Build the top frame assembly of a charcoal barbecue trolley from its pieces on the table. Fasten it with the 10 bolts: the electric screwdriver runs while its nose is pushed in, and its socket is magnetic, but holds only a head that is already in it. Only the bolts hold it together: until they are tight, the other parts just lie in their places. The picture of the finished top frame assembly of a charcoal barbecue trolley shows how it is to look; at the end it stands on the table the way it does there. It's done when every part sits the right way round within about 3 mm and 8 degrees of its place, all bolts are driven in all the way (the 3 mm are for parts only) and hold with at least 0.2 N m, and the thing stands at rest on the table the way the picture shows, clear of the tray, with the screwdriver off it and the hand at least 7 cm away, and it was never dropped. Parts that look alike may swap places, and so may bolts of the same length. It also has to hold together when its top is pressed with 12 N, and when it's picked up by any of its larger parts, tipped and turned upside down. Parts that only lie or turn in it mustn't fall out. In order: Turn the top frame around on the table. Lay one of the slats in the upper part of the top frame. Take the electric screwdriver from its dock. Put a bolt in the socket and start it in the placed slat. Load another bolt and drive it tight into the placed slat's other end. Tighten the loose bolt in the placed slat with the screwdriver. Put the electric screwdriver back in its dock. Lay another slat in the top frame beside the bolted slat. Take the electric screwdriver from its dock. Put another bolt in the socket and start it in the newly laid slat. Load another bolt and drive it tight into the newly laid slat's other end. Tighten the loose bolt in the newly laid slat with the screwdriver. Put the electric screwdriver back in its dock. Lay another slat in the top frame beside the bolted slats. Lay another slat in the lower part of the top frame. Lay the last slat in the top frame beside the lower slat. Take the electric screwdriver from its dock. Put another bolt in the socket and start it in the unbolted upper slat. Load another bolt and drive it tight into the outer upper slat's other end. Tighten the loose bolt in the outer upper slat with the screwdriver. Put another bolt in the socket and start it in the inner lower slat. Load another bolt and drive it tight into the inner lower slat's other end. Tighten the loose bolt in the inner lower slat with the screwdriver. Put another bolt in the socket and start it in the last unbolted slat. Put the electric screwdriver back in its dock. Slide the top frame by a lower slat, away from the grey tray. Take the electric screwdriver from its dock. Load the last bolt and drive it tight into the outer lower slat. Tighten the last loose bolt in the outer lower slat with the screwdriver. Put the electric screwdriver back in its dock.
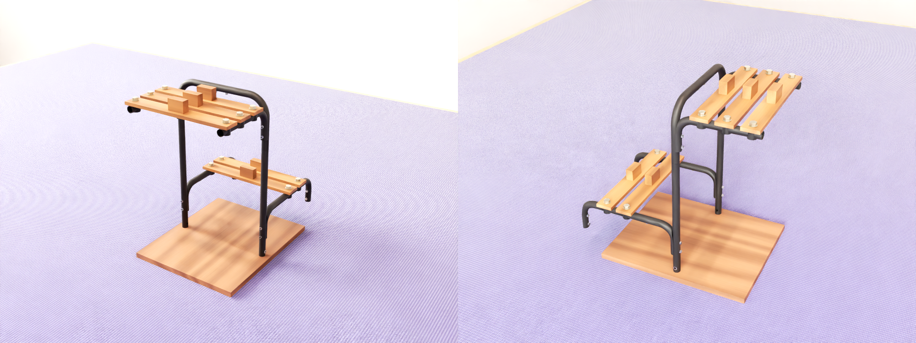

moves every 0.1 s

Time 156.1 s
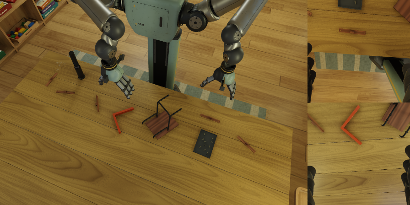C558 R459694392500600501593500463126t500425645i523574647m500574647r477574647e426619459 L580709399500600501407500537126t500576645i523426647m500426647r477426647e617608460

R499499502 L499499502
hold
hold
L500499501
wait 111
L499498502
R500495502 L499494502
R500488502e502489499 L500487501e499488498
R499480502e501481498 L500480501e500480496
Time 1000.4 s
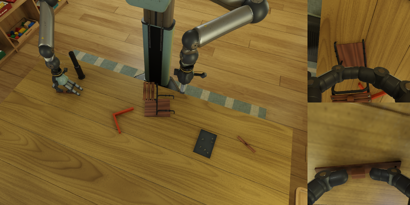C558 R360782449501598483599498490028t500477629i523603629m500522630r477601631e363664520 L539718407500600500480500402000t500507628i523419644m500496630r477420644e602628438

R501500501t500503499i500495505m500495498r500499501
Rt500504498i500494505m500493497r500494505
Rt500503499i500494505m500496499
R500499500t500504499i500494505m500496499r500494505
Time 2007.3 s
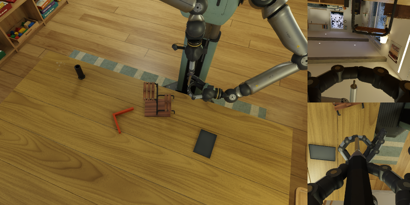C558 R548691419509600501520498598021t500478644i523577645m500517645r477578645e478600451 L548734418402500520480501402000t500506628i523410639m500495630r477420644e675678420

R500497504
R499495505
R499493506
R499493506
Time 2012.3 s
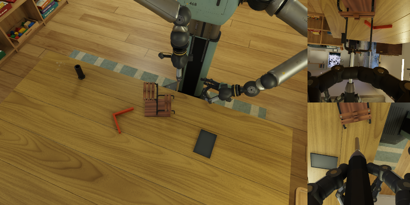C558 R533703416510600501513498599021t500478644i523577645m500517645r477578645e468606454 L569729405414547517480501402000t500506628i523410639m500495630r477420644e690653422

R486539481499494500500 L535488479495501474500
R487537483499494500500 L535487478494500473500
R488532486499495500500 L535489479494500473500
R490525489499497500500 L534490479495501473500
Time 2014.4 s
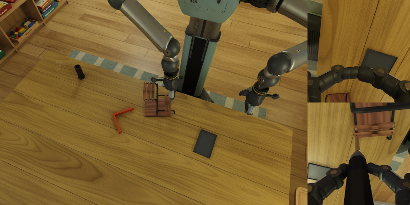C558 R525726405510600501502498600021t500478644i523577645m500517645r477578645e469619448 L613719378500600500481500402000t500506628i523410639m500495630r477420644e677631407

R499498502
hold
hold
hold
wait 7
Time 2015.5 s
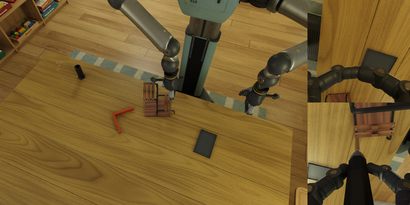C558 R525726405510600501502498600021t500478644i523577645m500517645r477578645e469619448 L613719378500600501481500402000t500506628i523410639m500495630r477420644e677631407

hold
hold
hold
hold
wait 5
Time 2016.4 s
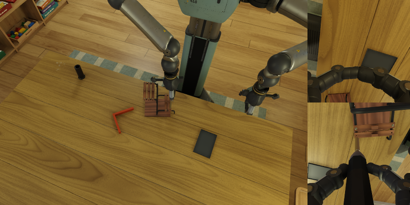C558 R525726405510600501502498600021t500478644i523577645m500517645r477578645e469619448 L613719378500600501481500402000t500506628i523410639m500495630r477420644e677631407

hold
hold
hold
hold
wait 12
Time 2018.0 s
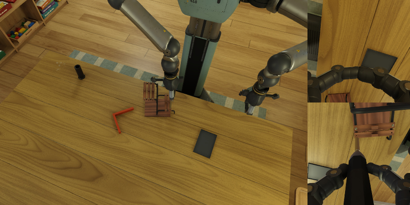C558 R525726405510600501502498600021t500478644i523577645m500517645r477578645e469619448 L613719378500600501481500402000t500506628i523410639m500495630r477420644e677631407

hold
hold
hold
hold
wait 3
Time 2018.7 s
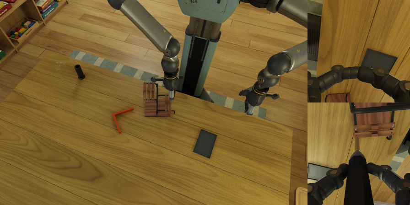C558 R525726405510600501502498600021t500478644i523577645m500517645r477578645e469619448 L613719378500600501481500402000t500506628i523410639m500495630r477420644e677631407

hold
hold
hold
hold
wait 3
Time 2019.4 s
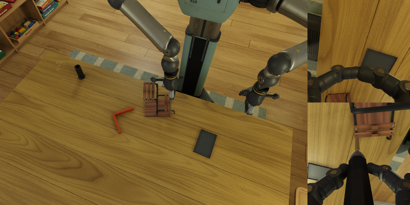C558 R525726405510600501502498600021t500478644i523577645m500517645r477578645e469619448 L613719378500600501481500402000t500506628i523410639m500495630r477420644e677631407

hold
hold
hold
hold
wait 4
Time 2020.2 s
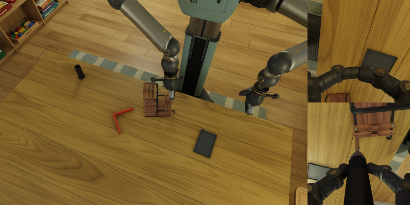C558 R525726405510600501502498600021t500478644i523577645m500517645r477578645e469619448 L613719378500600501481500402000t500506628i523410639m500495630r477420644e677631407

hold
hold
hold
hold
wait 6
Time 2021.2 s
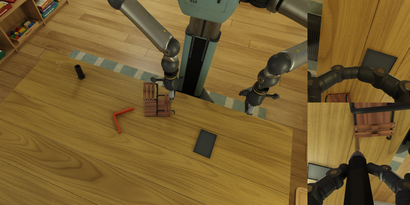C558 R525726405510600501502498600021t500478644i523577645m500517645r477578645e469619448 L613719378500600501481500402000t500506628i523410639m500495630r477420644e677631407

hold
hold
hold
hold
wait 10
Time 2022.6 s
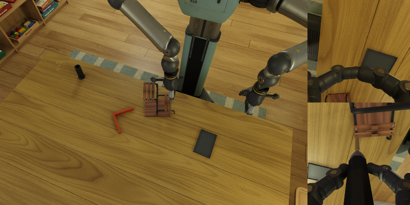C558 R525726405510600501502498600021t500478644i523577645m500517645r477578645e469619448 L613719378500600501481500402000t500506628i523410639m500495630r477420644e677631407

hold
hold
hold
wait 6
R500500501
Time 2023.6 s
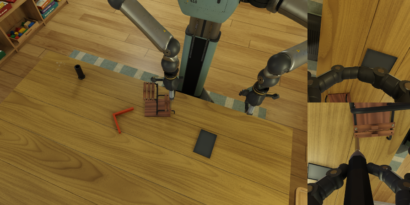C558 R525726405510600501502498600021t500478644i523577645m500517645r477578645e469619448 L613719378500600501481500402000t500506628i523410639m500495630r477420644e677631407

R499502501
R499504502
R499506502
R499506501
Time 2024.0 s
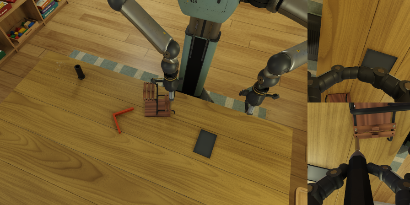C558 R525729405510600502502498600021t500478644i523577645m500517645r477578645e469620448 L613719378500600501481500402000t500506628i523410639m500495630r477420644e677631407

R499504501
R499502501
hold
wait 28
R500499501
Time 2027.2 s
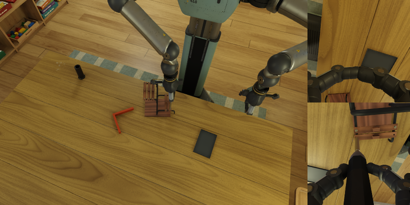C558 R525730405510600501502498600021t500478644i523577645m500517645r477578645e470622448 L613719378500600501481500402000t500506628i523410639m500495630r477420644e677631407

R500500501
hold
R499500502
hold
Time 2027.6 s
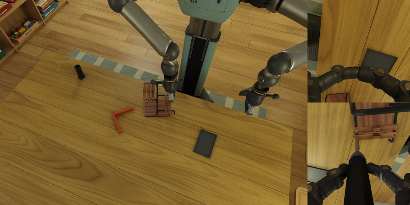C558 R525731405510600502502498600021t500478644i523577645m500517645r477578645e470622447 L613719378500600501481500402000t500506628i523410639m500495630r477420644e677631407

R499500502
hold
hold
R500498501
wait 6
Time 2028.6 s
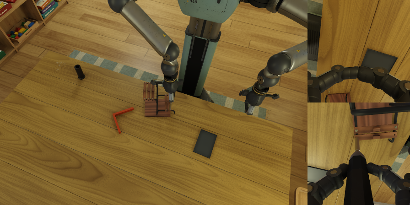C558 R525731405510600501502498600021t500478644i523577645m500517645r477578645e470622447 L613719378500600501481500402000t500506628i523410639m500495630r477420644e677631407

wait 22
R499498502
R499497502
R499496501
R500496501
hold
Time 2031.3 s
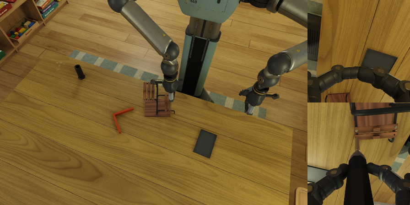C558 R525730405510600501502498600021t500478644i523577645m500517645r477578645e470622448 L613719378500600501481500402000t500506628i523410639m500495630r477420644e677631407

hold
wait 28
R499499502
R500500502
R500500502
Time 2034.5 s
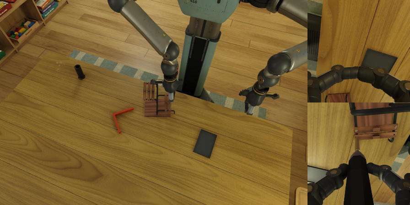C558 R525730405510600501502498600021t500478644i523577645m500517645r477578645e470622447 L613719378500600501481500402000t500506628i523410639m500495630r477420644e677631407

R499500502
hold
R499500502
hold
R500498502
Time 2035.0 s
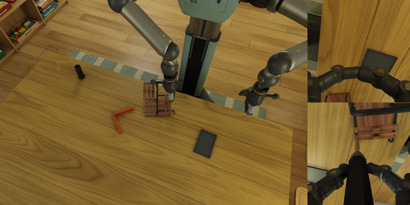C558 R525731405510600501502498600021t500478644i523577645m500517645r477578645e470622448 L613719378500600500481500402000t500506628i523410639m500495630r477420644e677631407

hold
hold
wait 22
R499497501
R499496501
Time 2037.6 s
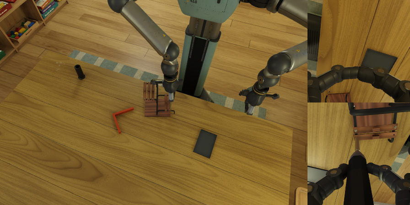C558 R525731405510600502502498600021t500478644i523577645m500517645r477578645e470622448 L613719378500600501481500402000t500506628i523410639m500495630r477420644e677631407

R500495501
hold
hold
hold
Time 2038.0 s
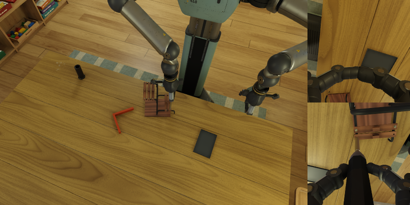C558 R525730405510600501502498600021t500478644i523577645m500517645r477578645e470622448 L613719378500600501481500402000t500506628i523410639m500495630r477420644e677631407

R499498501
hold
hold
hold
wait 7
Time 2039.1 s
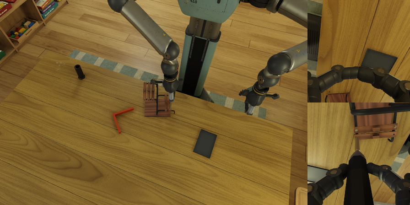C558 R525730405510600501502498600021t500478644i523577645m500517645r477578645e470622448 L613719378500600501481500402000t500506628i523410639m500495630r477420644e677631407

hold
hold
hold
hold
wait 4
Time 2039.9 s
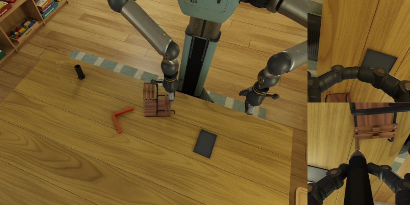C558 R525730405510600501502498600021t500478644i523577645m500517645r477578645e470622448 L613719378500600501481500402000t500506628i523410639m500495630r477420644e677631407

hold
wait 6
R500499502
R500500502
R500501502
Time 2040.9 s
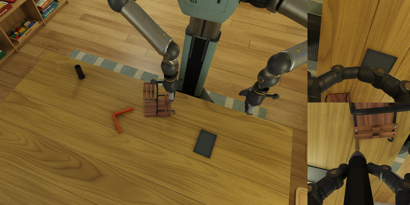C558 R525730405510600501502498600021t500478644i523577645m500517645r477578645e470622448 L613719378500600501481500402000t500506628i523410639m500495630r477420644e677631407

hold
R499500501
hold
R500500501
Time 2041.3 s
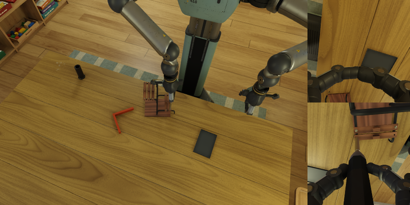C558 R525731405510600502502498600021t500478644i523577645m500517645r477578645e470622447 L613719378500600501481500402000t500506628i523410639m500495630r477420644e677631407

R500500501
hold
R499500501
hold
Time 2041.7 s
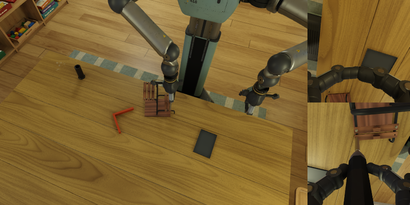C558 R525731405510600502502498600021t500478644i523577645m500517645r477578645e470623447 L613719378500600501481500402000t500506628i523410639m500495630r477420644e677631407

hold
hold
hold
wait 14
R500498502
